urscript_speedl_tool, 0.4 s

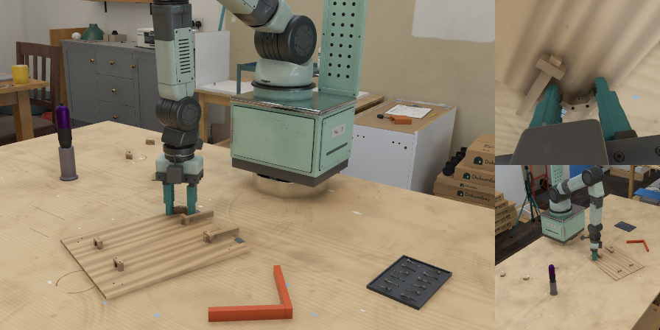R -140 462 1028, 0 100 0, -99 0 15, 40. Camera 485, 1 33 95, 100 -2 0

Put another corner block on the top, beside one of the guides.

speedl(in_tool([0.000, 0.000, -0.002, 0.00, 0.00, 0.00]), a=5)
rq_move(106)
